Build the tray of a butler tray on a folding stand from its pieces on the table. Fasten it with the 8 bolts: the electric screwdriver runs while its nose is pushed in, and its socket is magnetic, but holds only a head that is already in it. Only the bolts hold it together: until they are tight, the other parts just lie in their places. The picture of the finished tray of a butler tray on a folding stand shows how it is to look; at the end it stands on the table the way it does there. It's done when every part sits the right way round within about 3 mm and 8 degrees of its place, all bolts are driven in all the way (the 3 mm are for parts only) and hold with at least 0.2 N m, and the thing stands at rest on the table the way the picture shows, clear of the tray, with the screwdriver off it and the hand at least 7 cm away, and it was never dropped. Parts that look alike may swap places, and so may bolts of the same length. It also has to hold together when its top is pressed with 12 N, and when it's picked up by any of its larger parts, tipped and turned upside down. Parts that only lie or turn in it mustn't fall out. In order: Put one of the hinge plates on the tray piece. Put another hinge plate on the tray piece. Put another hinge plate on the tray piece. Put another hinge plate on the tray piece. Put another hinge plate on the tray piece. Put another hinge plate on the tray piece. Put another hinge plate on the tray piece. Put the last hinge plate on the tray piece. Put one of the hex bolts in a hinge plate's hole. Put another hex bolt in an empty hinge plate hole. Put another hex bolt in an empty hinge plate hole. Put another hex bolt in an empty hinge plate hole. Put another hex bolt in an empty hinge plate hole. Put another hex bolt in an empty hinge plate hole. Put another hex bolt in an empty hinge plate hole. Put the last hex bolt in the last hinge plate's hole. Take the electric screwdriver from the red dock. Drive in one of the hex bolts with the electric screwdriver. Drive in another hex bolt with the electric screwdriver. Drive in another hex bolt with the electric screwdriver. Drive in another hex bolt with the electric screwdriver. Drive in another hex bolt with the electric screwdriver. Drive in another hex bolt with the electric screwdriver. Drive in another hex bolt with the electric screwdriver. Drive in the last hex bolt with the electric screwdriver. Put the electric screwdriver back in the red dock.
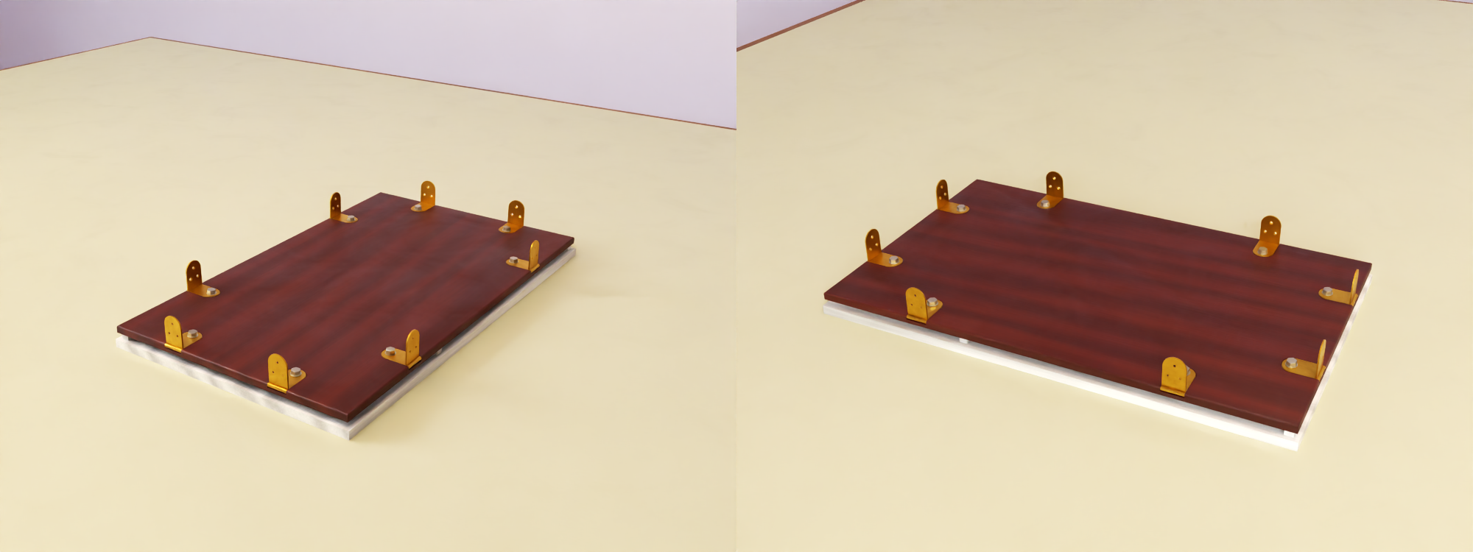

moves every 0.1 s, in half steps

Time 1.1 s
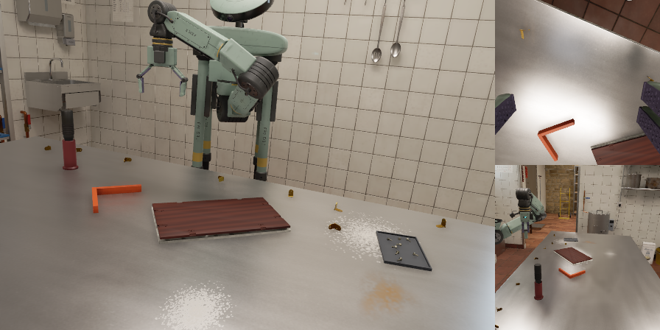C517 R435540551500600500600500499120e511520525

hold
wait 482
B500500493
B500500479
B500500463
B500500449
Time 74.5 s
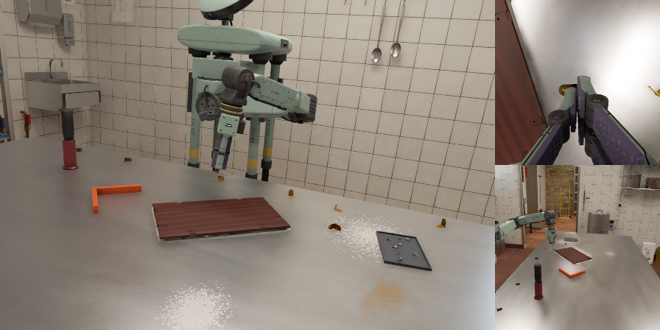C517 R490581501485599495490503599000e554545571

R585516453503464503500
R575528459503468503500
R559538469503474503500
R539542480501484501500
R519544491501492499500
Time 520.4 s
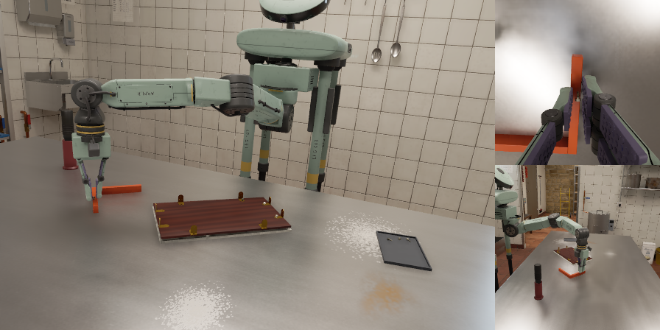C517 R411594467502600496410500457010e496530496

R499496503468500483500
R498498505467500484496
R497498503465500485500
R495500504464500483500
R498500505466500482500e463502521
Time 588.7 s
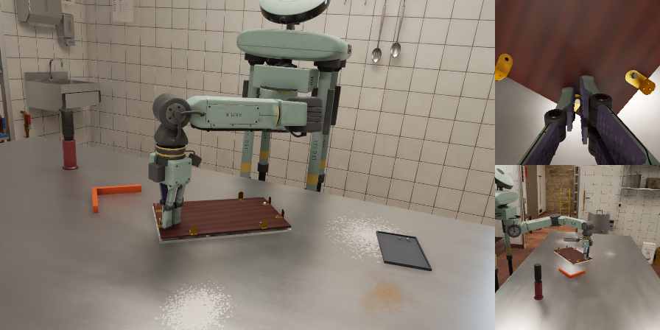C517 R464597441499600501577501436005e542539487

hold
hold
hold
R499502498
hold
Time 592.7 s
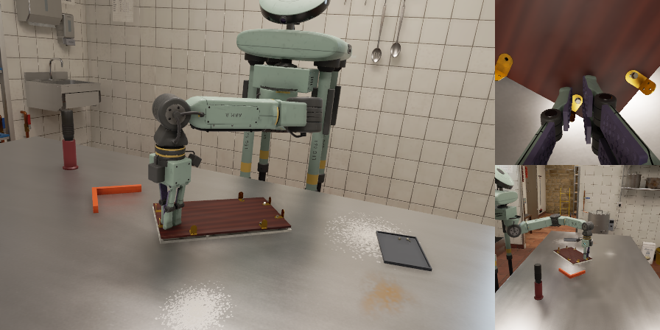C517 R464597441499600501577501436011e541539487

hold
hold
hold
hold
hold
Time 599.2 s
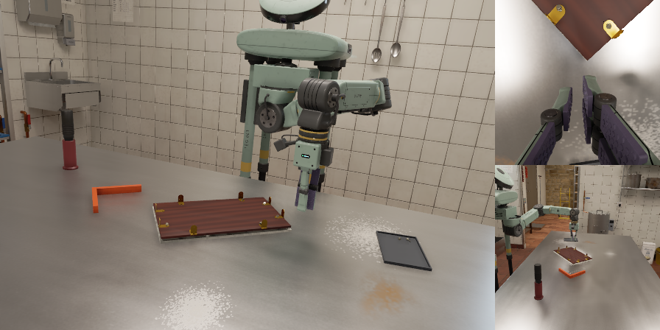C517 R540583445499600500542500591011e595526517

R554500502500462500500
R557500501502462499500
R560498502502462499500
R561498504500462500500
R559500504500462500500
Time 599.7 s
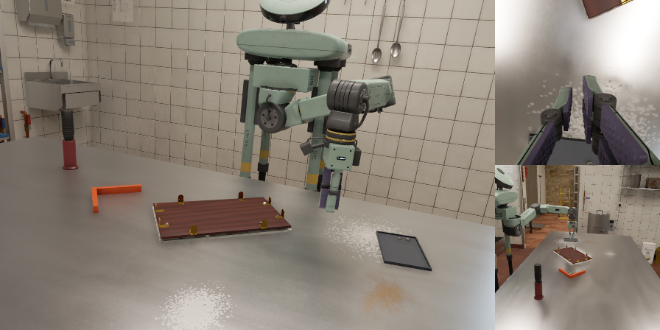C517 R557583446499600500505500600011e600524524

R556500503500462500500
R555500501500462500500
R555500501499462498500
R556502503499462498500
R554502502500462500500
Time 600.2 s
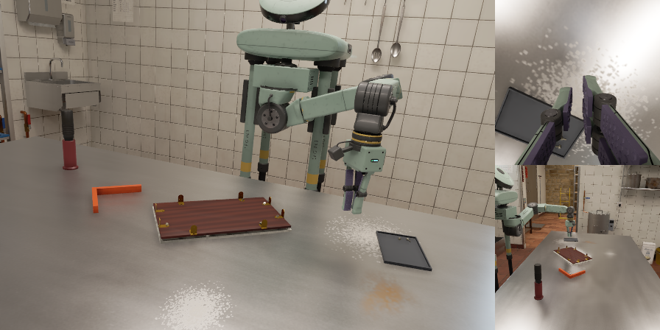C517 R572583446500600500469500595011e604523531

R555502501500462500500
R553502500500462500500
R551504501500462500500e516520511
R552508503502462499500
R551512506502462499500e515518513
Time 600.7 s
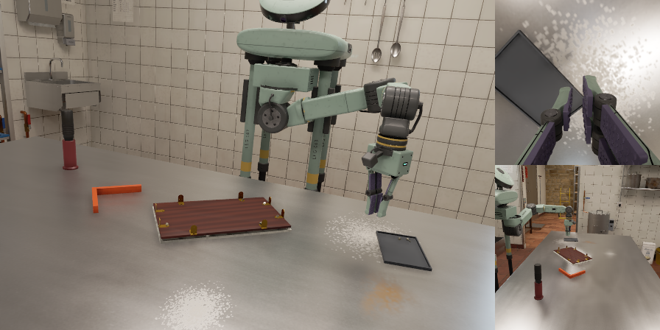C517 R586585447499600501438499579011e607526534

R551516506499462498500
R546522506499462498500
R545528504500462500500
R549530502500462500500
R543528503499468498500
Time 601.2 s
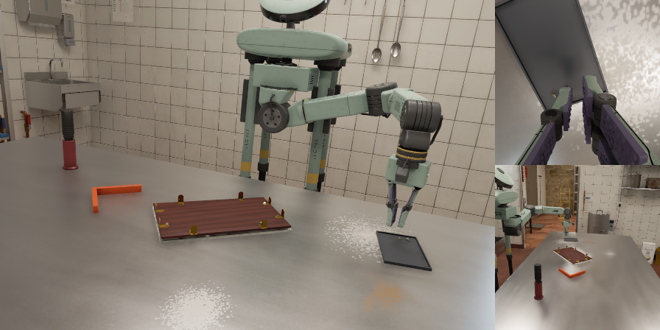C517 R599591448500600500415500553011e610529537

R531522501499476498500
R516514502500484500500
hold
hold
hold
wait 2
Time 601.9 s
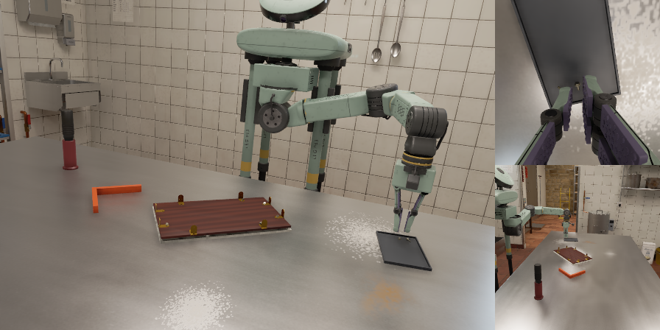C517 R602593448500600500410500544011e611530538

hold
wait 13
R499504498500498500504
R497516493500494500500
R495526489500490500500
R495528489500492500497
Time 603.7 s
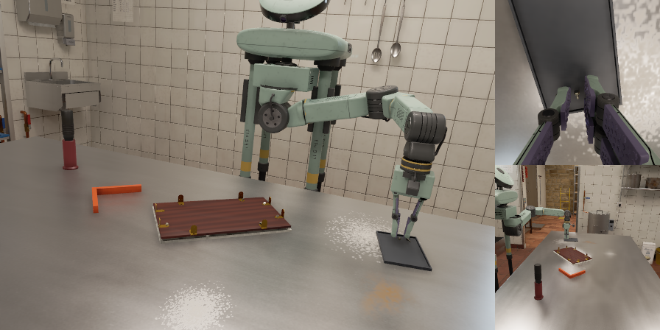C517 R601597447500600500408500540015e610532537

R498522495
R499516498500498500500
R502512499
hold
hold
R500502500499500498494
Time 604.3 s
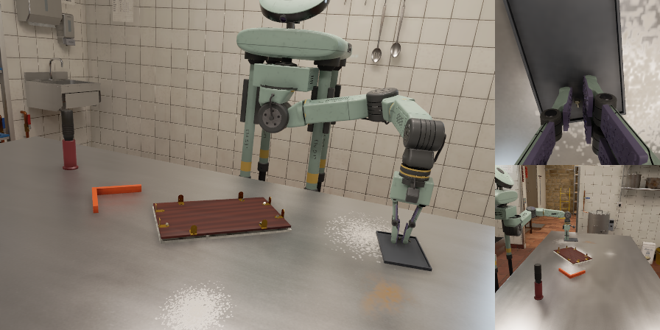C517 R601600446500600500408500539011e610533536

R500502500499500498494
R500502500500500500494
hold
R500502500
hold
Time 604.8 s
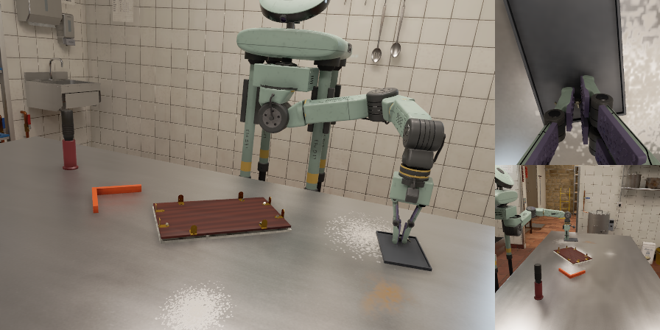C517 R601600446500600500408500539006e611533536

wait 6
R500500500
R500486500
R496464500500502500500
R479448503500508500500
R457444506500518500500
R432454509500528500500
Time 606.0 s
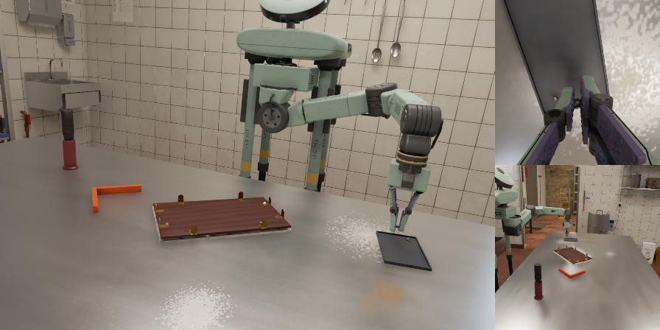C517 R597591447500600500410500545006e609529536

R413464511500534500500
R402478511500536500500
R397488511500538500500
R397496511501538502500
R398502513503538501500
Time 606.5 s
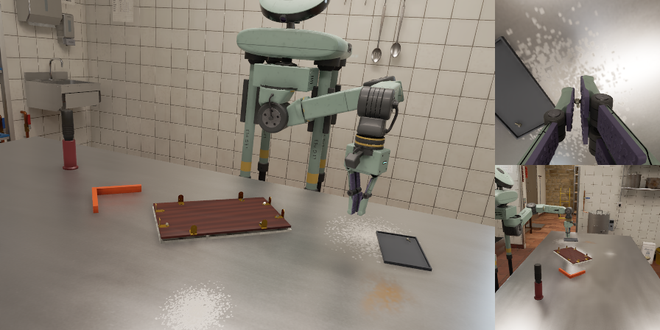C517 R571585450500600499430501571006e606525533

R396504512501538502500
R395502510500536500500
R395500510501536502500
R397500511501538502500
R397502511501538502500
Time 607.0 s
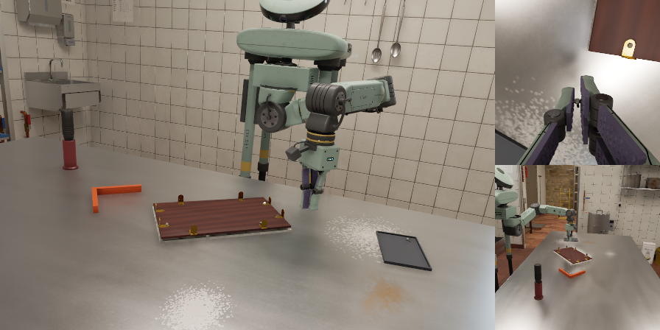C517 R544586453500600500458500591006e600524524

R394504508500538500500
R392506509500538500500
R392504509500536500500
R392498509501536502500
R395494510501536502500
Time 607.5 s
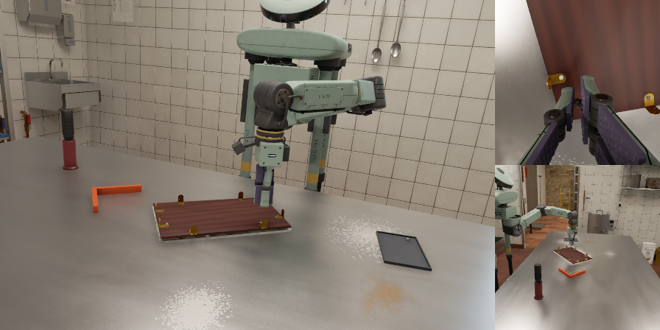C517 R515587455500600500491500600006e587525510

R397494511499536503500
R395498516498538501500
R396500518500538500500
R394502519500538500500
R398502513500536500500
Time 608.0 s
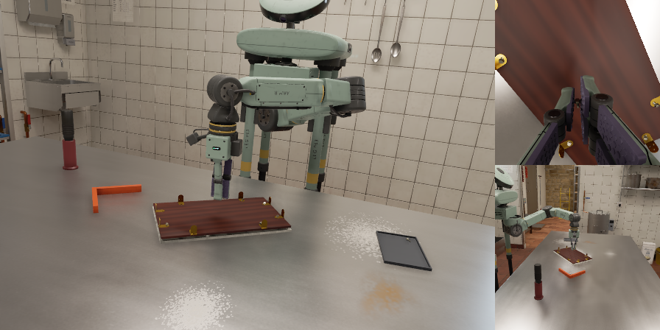C517 R488586459501600500525500597006e569526498

R395498510499538503500
R397498509499536503500
R396498512500536500500
R394500512500538500500
R389500512499538503500
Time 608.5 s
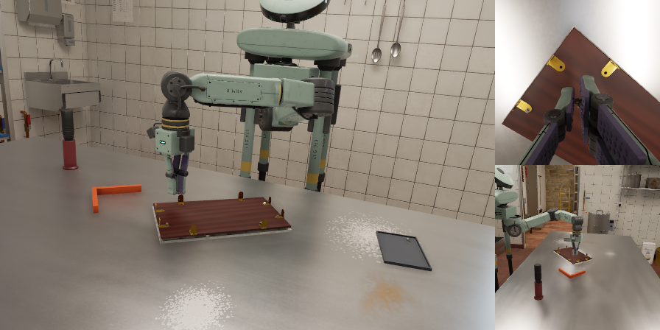C517 R460586462501600501557499582006e545528490

R395502514498536501500
R395502514498536501500
R396504513498536501500
R401506514499538503500
R406508511501536502500
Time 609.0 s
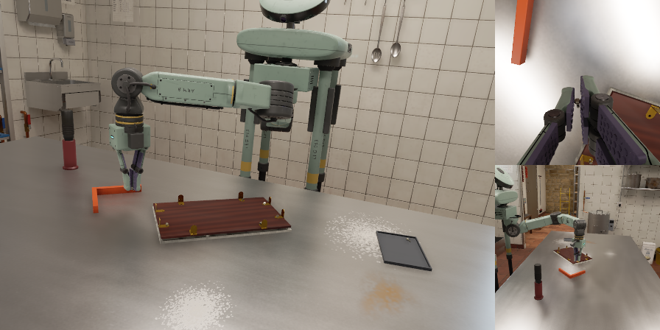C517 R432587466500600500581500559006e519532488

R417512506498532501500
R426518507498528501500
R434524510498526501500
R448524506499520503500
R460520505499516503500
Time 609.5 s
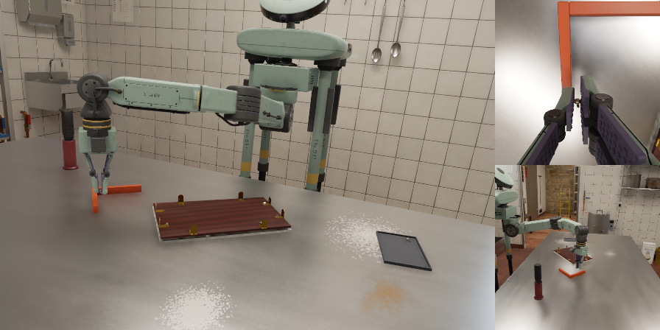C517 R413591468500600500593500537006e500537492

R478512501498510501500
hold
hold
hold
hold
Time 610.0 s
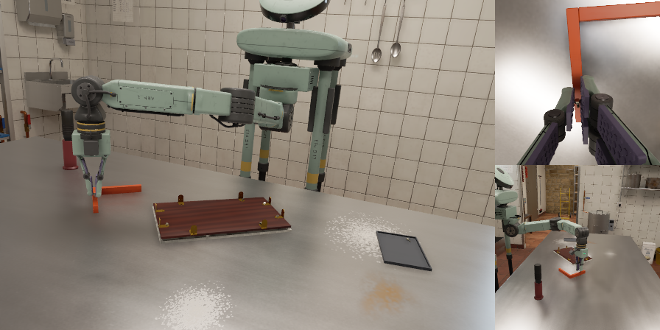C517 R410593468500600500595500532006e497538493

hold
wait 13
R497504503
R497510508
R496514511
R499512507
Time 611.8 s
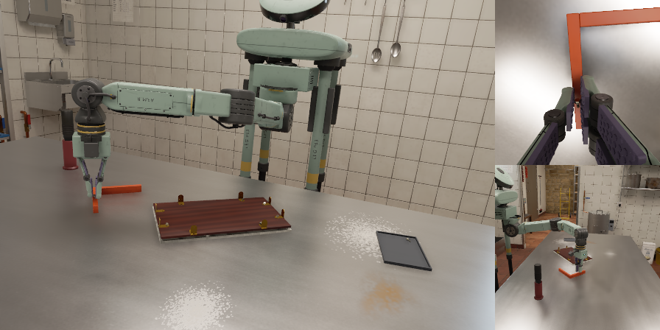C517 R410595470500600499595500533006e497538493

R497510503
R498508501
hold
hold
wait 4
R500502500502500499504
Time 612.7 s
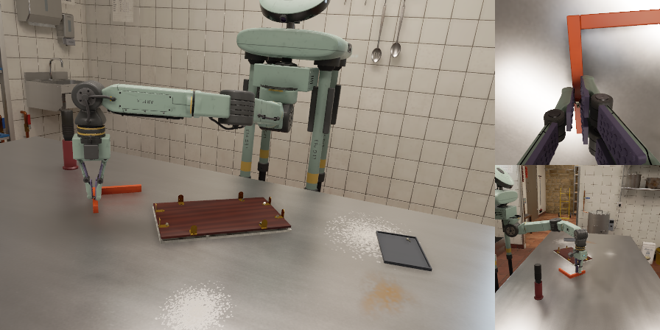C517 R410596470500600500595500533006e497539493

hold
R500500500500500500504
R500496500
R500490500
R500488500496490500500
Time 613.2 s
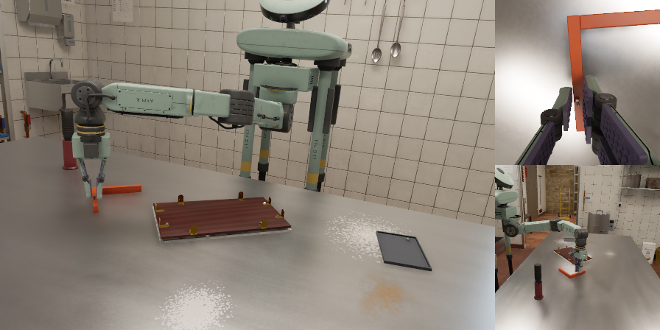C517 R410595470500600500594500533011e497539493

R500490500492478497500
R500494500489468494500
R499494498487464495500
R499494498485464496500
R501496497484464498500
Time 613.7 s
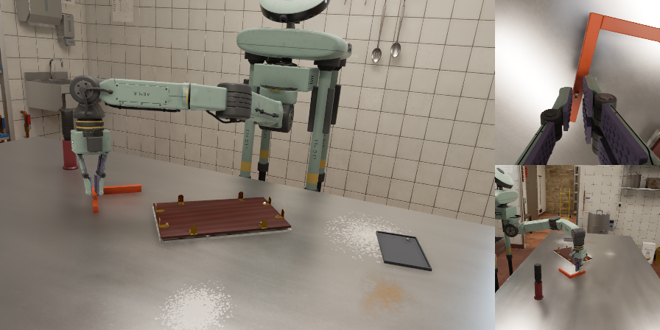C517 R410593469506599489581502559011e495535495

R500496500484464498500
R500496500484466498500
R499496498485466500500
R501496497483466501500
R499496498483466501500
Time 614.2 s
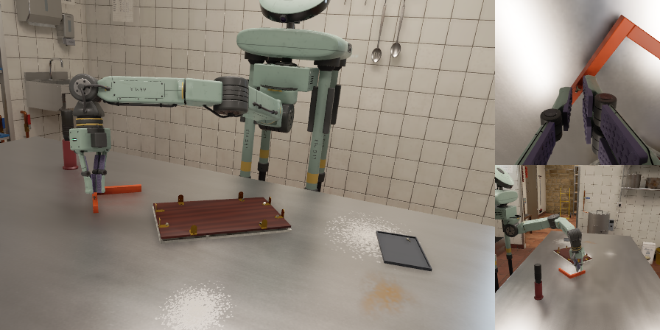C517 R410592469511597477558513581011e493532497

R498496501483466501500
R500498500482466504500
R502498499480466505500
R502498499480468505500
R499498503481468506500
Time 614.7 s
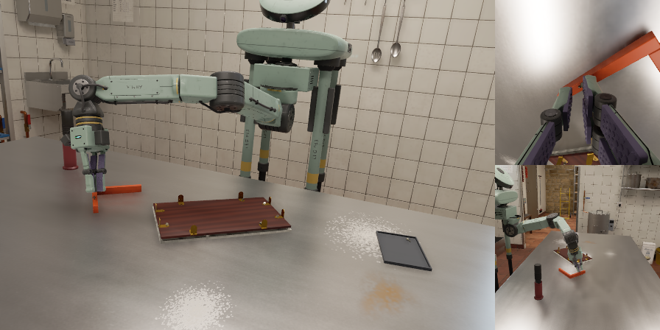C517 R410591469517592465530529591011e490529499

R498500501481468506500
R499500498481468506500
R500498500480468509500
R501498502480468509500
R500498500478468510500
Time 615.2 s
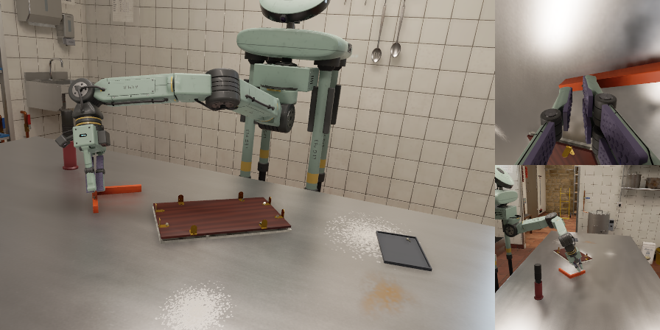C517 R410591469522586454500547588011e486528502

R498500501478470510500
R497502503478470510500
R497502503479472512500
R498502501477472512500
R499500503477472512500
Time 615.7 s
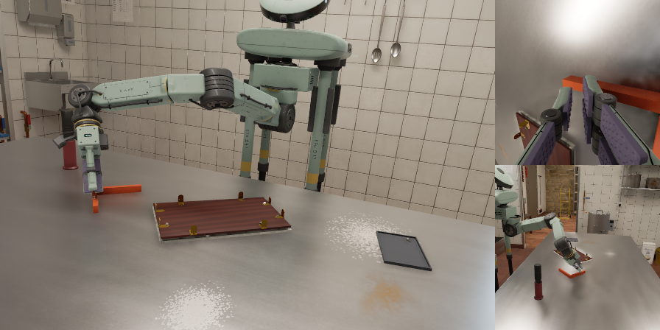C517 R409591470527578444472562573011e482528504

R499500503478472514500
R498502501476474515500
R500502500476474515500
R501502502476474515500
R499502503475474518500
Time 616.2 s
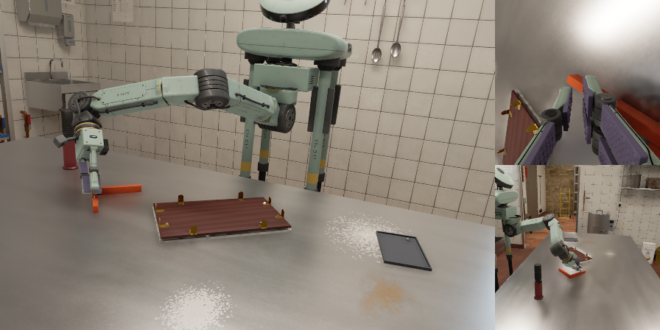C517 R409592470531569435447569549011e478529507

R499502503475476518500
R499500503475478518500
R497498503475478518500
R499500503475478518500
R499502503475478518500
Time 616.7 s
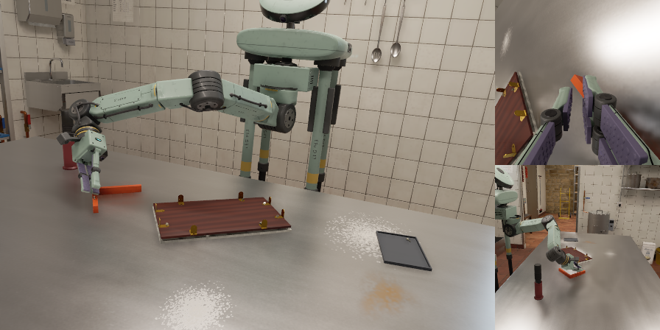C517 R409592471535559427428567520011e474531509

R499502503473480519500
R501500502474480520505
R501500502474482520500
R500500504474482520500
R499502503472482521496
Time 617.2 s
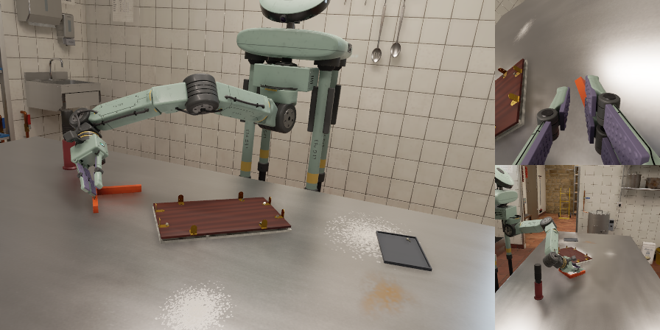C517 R409592471539547421416553491016e471534512

R499502503473484523500
R499502503475486522500
R498500501473486523500
R498500501473486523500
R497502503471486524500
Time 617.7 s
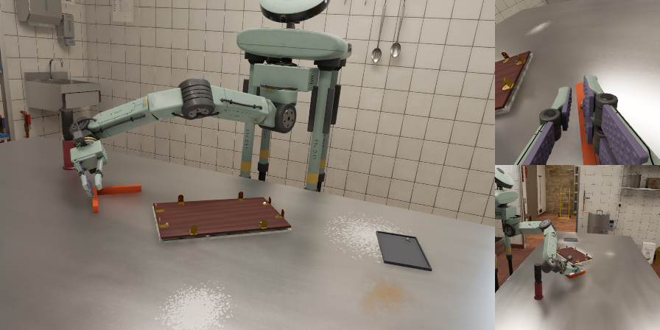C517 R408592472541536416410529469013e468537514

R500504504471488524500
R499504503473490523500
R499506503473490523500
R497510503476492520500e485514515
R499514503483494512500
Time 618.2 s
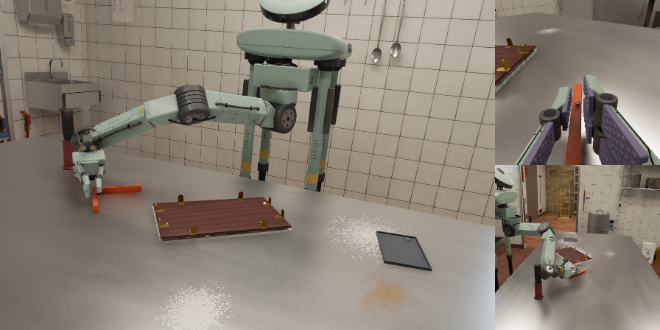C517 R408594473542523412410502457013e464542517

R499518503492498506500
R501516502
hold
R500502500
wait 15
R501500497
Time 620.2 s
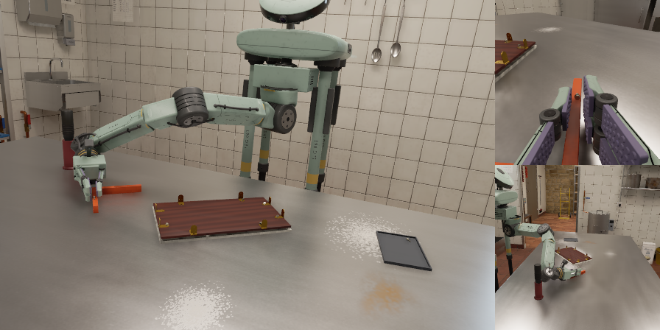C517 R408597473542522412410500456013e463544518

R502502495
R503502492
R503502492
R502500495
R501500497
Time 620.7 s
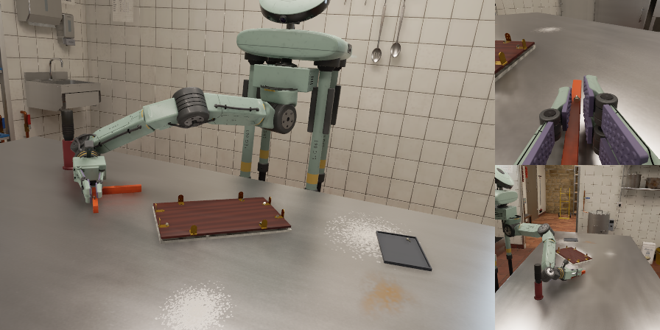C517 R408597471543522412410500456013e463544517

R500500500500500500497
hold
R500502500
hold
R499504498500500500491
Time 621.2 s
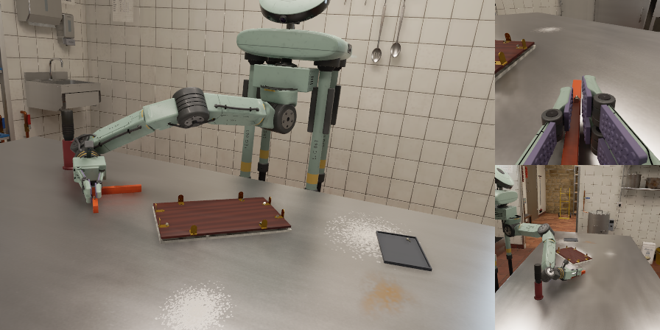C517 R408597471543522412410500456009e463544517

hold
hold
hold
hold
hold
